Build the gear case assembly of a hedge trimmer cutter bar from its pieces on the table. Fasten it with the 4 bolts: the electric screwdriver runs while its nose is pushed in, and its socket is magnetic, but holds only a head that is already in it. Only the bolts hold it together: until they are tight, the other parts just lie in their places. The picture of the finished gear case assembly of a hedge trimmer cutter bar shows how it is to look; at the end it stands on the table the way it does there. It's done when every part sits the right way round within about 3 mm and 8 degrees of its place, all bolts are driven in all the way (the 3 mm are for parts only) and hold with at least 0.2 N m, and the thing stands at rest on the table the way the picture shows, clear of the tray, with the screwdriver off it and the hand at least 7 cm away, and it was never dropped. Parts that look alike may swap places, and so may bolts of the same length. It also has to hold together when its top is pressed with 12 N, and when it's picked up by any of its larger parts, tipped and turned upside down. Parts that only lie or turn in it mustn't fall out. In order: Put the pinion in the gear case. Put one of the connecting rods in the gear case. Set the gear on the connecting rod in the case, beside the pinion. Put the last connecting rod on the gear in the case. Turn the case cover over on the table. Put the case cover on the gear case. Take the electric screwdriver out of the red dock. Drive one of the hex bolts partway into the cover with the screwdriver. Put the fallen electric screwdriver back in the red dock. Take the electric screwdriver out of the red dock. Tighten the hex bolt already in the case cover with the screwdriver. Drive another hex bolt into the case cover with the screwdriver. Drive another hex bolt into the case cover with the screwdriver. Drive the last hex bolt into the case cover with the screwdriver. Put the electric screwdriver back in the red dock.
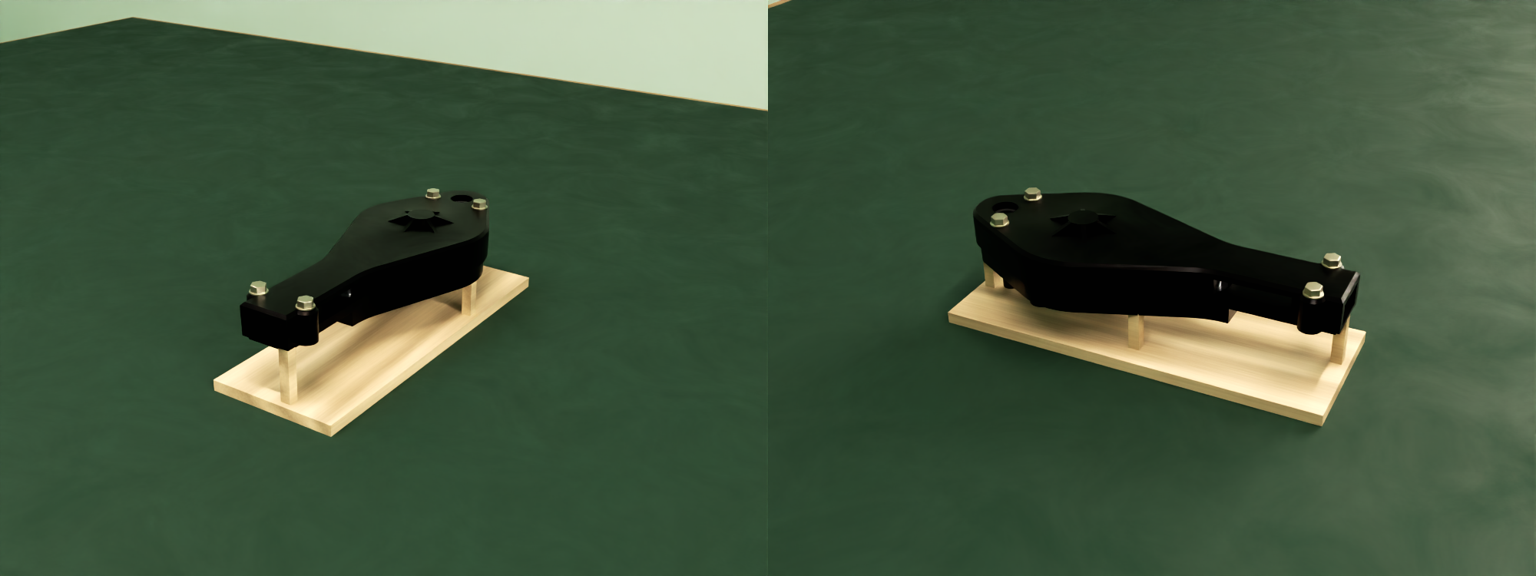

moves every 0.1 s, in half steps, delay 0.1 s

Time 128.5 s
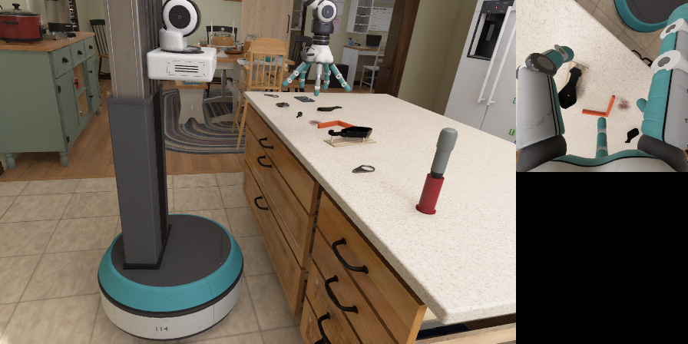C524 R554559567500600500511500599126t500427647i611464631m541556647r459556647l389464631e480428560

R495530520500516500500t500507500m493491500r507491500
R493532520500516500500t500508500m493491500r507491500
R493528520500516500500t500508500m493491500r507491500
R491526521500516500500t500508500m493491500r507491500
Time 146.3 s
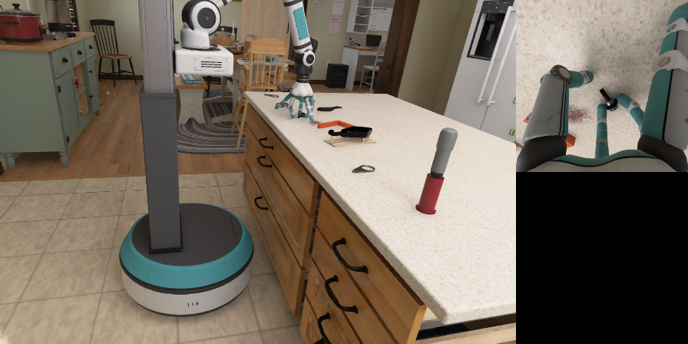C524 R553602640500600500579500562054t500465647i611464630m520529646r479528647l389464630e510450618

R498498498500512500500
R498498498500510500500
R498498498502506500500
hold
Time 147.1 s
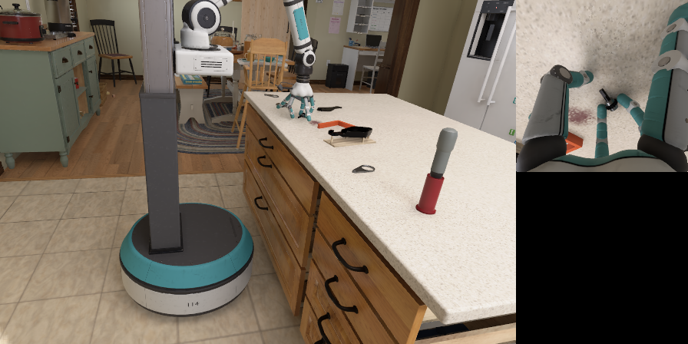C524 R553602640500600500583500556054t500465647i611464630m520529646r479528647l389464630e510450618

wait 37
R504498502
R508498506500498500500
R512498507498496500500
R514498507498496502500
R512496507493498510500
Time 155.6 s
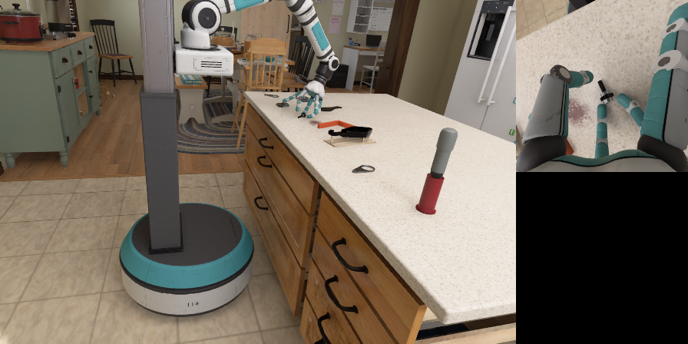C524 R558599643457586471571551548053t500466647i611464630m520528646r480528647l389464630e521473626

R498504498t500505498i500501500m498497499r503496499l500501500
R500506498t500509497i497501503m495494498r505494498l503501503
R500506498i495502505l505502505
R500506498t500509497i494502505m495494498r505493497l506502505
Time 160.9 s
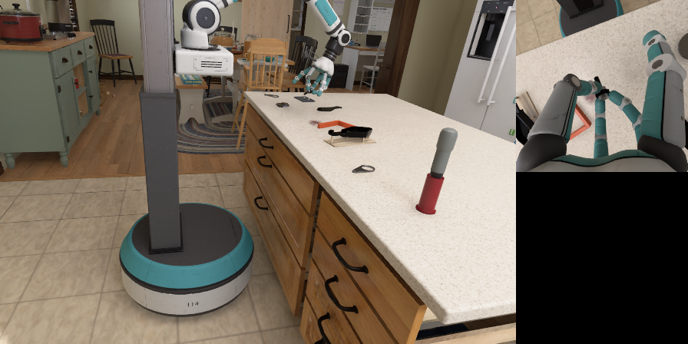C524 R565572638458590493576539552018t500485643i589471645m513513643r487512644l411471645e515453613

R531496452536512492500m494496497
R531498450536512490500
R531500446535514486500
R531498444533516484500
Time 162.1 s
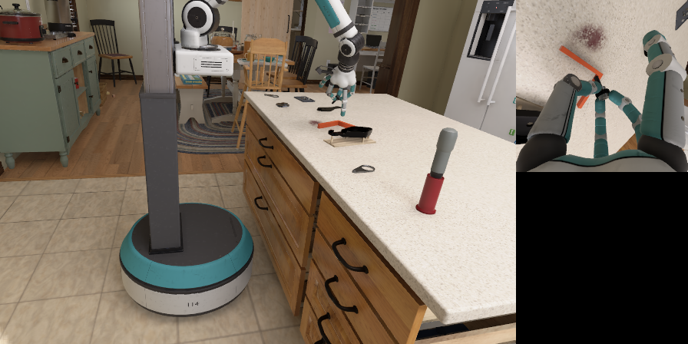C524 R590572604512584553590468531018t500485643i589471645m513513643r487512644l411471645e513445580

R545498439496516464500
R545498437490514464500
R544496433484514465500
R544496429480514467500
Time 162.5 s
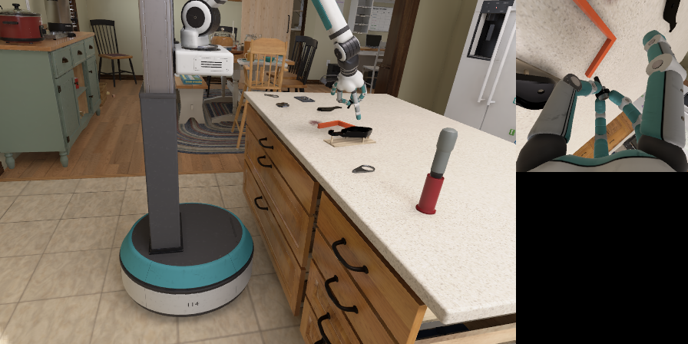C524 R601572590539581544581447525018t500485643i589471645m513513643r488512643l411471645e511444575

R546496427476512471500
R546502431474512473500
R535526450479508481500
R520550471485506489500
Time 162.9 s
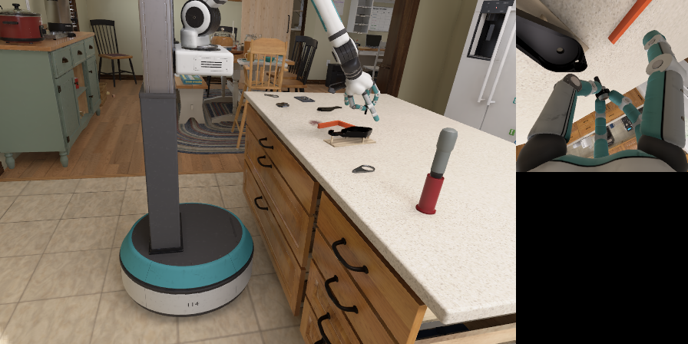C524 R610575575557578527573437528018t500485643i589471645m513513643r488512643l411471645e513446573

R511546487
R504530496
R500512500
R498502502500500498500r506497497
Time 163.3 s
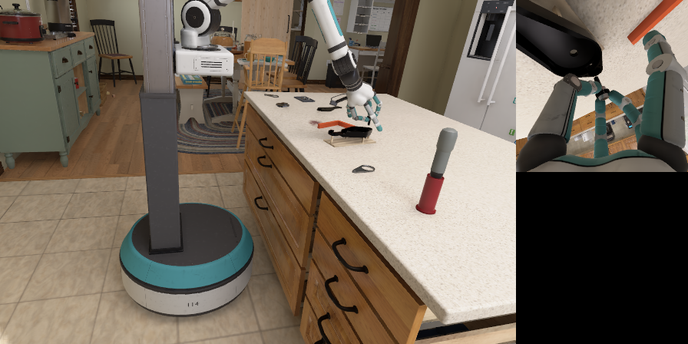C524 R612582573559577524572437529018t500485643i589471645m513513643r488512643l411471645e517451572

R498498502
hold
hold
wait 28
R498504500
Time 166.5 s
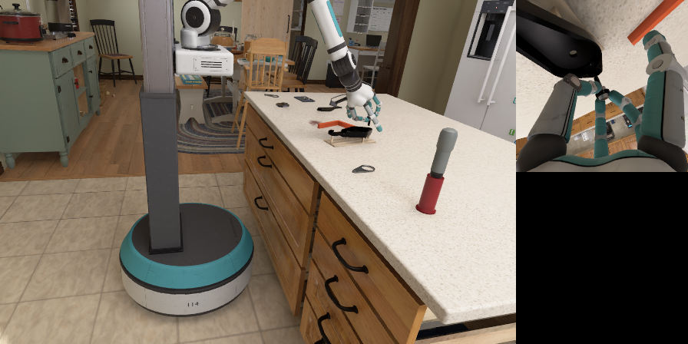C524 R612582574559577524571436529018t500485643i589471645m513513643r488512643l411471645e517451572

R498510500
R500516500498498502500
R500520500
R500518502
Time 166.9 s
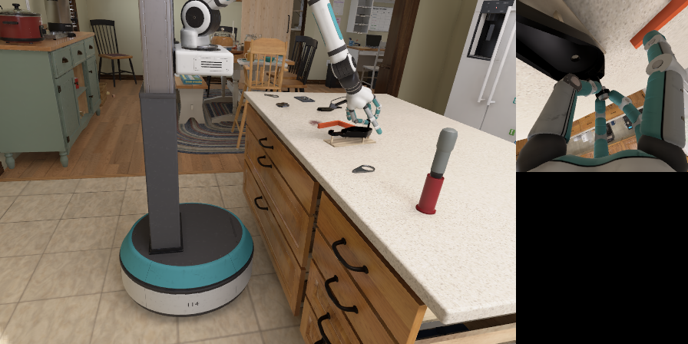C524 R612586574558578524572437530018t500485643i589471645m513513643r488512643l411471645e519454571

R498512502
hold
hold
hold
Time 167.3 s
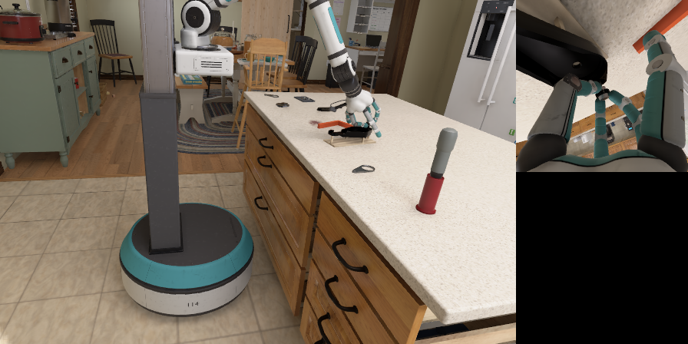C524 R612588574558578524572437530018t500485643i589471645m513513643r488512643l411471645e520455571

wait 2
Rr505497498
R500502498
R500506498500498500500
R500506500t500505498m493495497r507496497
R498504500
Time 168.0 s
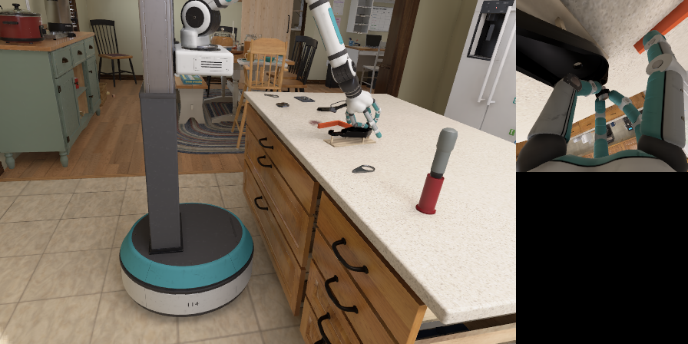C524 R613589574558578525571437531018t500485643i589471645m513512643r487512644l411471645e520456571

R498502502t500505497
hold
R498500500
hold
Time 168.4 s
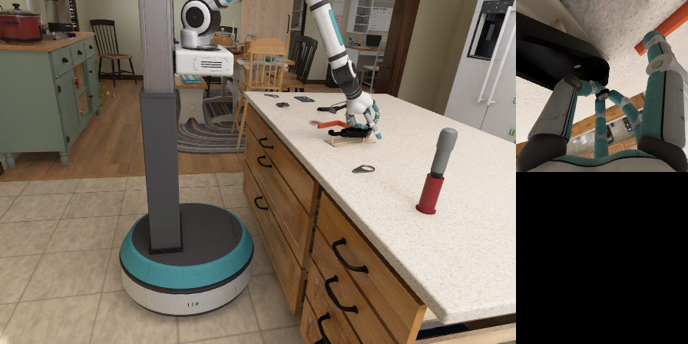C524 R613590574558578525571437531017t500485643i589471645m513512644r488512644l411471645e521457571

R496500500
R494500500m493495496
R494500498r507495496
Rt500505498
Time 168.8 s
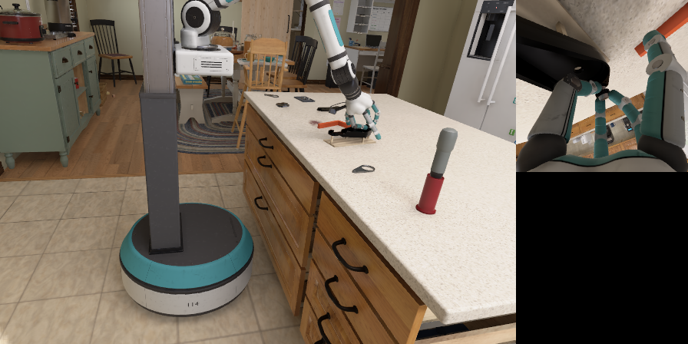C524 R612590574558578525571437531017t500485643i589471645m513512644r488512644l411471645e521457571

R500498498
hold
R500498500
R500498502r507496496
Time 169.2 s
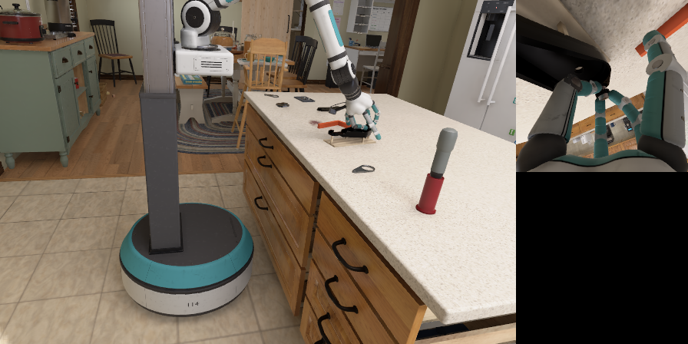C524 R612590574558578525571437531017t500485644i589471645m513512644r488511644l411471645e521457571

R500500502
R498504500
R498506498m492496496
R498504498
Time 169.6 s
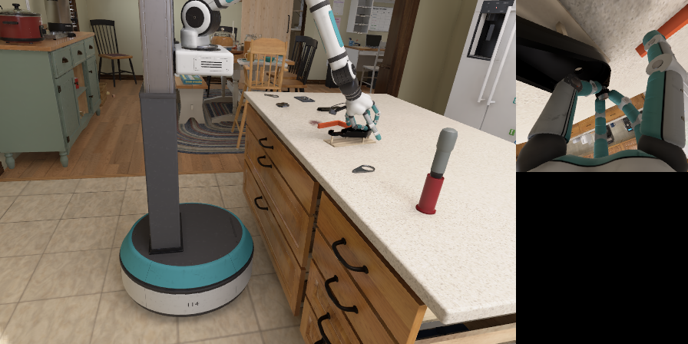C524 R613591574558578525571437531017t500485644i589471645m513512644r488511644l411471645e521458571

R498504500
R498502500
R498500500
hold
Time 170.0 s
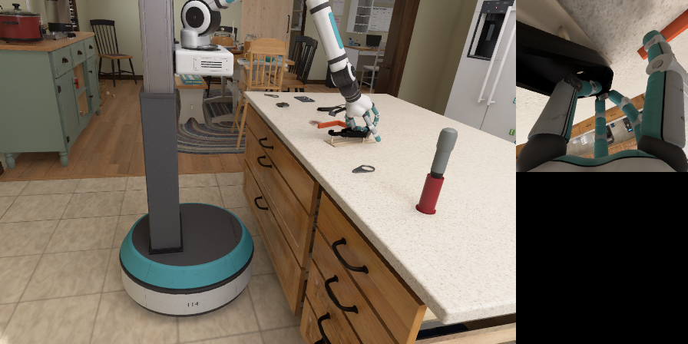C524 R613592574558578525571437531017t500485644i589471645m512512644r488511644l411471645e522458571

hold
Rt500505497
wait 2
Rt500503499m496498498r503498499
Rt500500501m500499500r500499500
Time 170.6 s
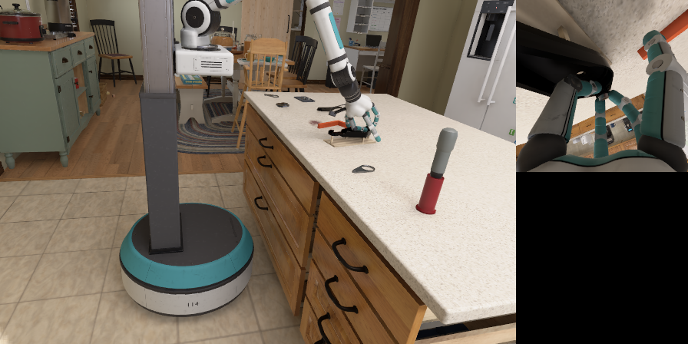C524 R613592574558578525571437531017t500485644i589471645m513512644r487512644l411471645e522458571

Rt500499500m500501500r500501500
Rm501501500
R498498502t500498499r500501499
R498496502m500501500r500501500
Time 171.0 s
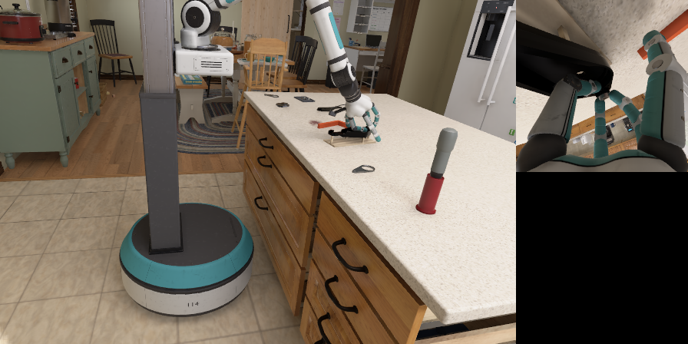C524 R613592574558578525571437531020t500484644i589471645m514514644r486513644l411471645e522458571

Rt500497500m501502500r499502500
hold
R498492500t500497500m501502500r499502500
R498484500m500501500
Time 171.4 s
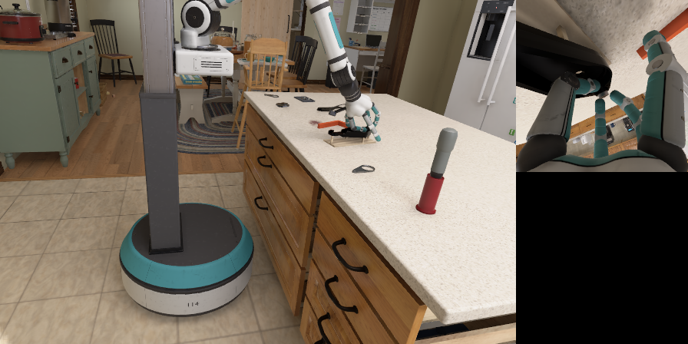C524 R613591574558578525571437531025t500480644i589471645m515515644r485514644l411471645e521458571

R500478500502500500500t500495501i503499499m501502500r498503500l497499499
R502474502506498504500t500493502i512496493m501505501r498505501l488496493
R508478504509494510500t500493502i516495491m502506502r498507502l484495491
R514486505507494516500t500494502i515495490m502507502r498507502l485495490
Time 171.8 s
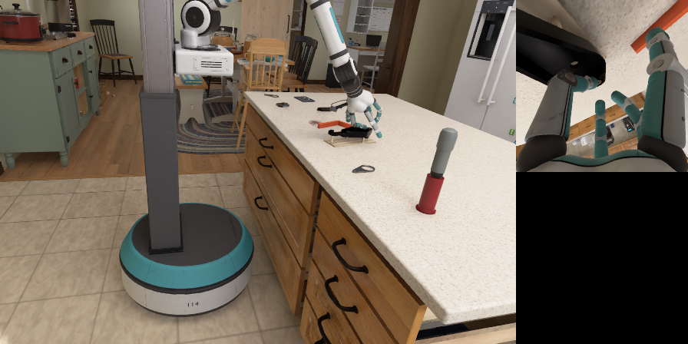C524 R614587575555579529573438530035t500474645i599468640m516519645r484519645l401468640e520456571

R516492505507494520500i512496491l488496491
R516494505503492524500t500497501m502504501r498504501
R514494505495494526500i504499497l496499497
R514494507489496527500i504499497l496499497
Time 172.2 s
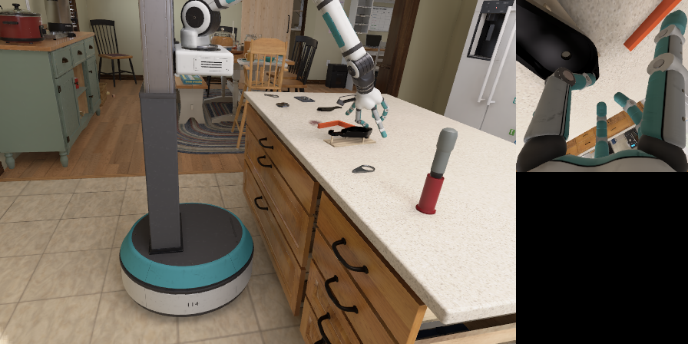C524 R617586576539586532581451533044t500470647i608465634m518524647r482524647l392465634e522459571

R515494509481498525500t500498500i504499497m501502500r499502500l496499497
R514496507473500524500t500499500i504499496m500501500r500501500l496499496
R512498507471502520500t500498500m501502500r499502500
R512500505473504516500
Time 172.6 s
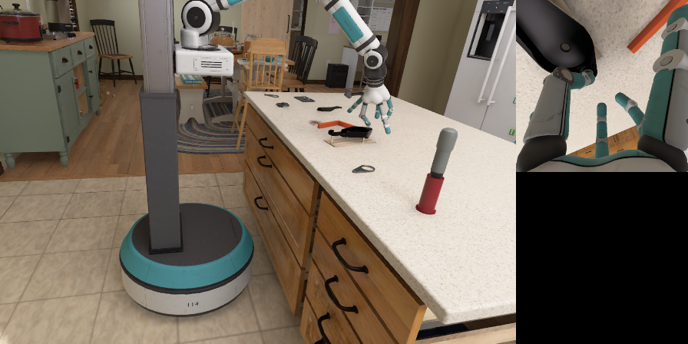C524 R620586578523596517587472540047t500468647i611464630m518526647r481525647l389464630e526463577

R506506504482504509500
R500510502
R496510498498500500500
R496508498
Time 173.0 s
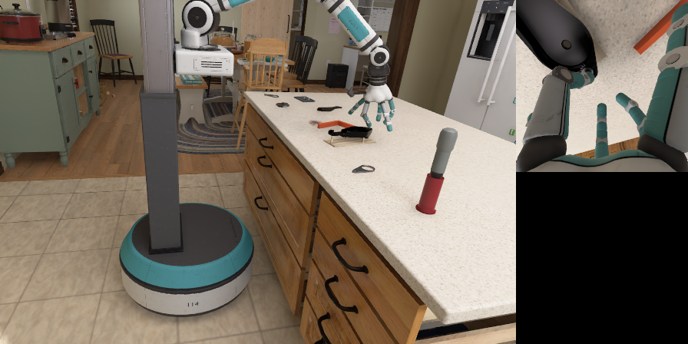C524 R621588578519598509589479540050t500467647i613464629m519527647r480526647l387463629e527466580

R498508500
R498506502
R498504502
hold
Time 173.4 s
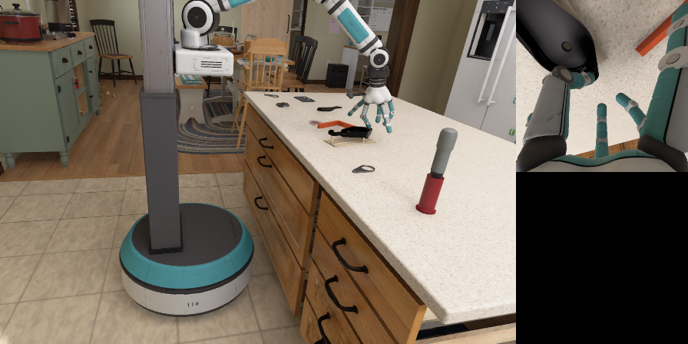C524 R621589578519598509589479541049t500469646i613464629m519527647r480526647l387463629e528466580

hold
Rt500498501
Rt500497501
hold
R498496500
R498488500t500496501
R490480497
R475476491500500502500t500500501
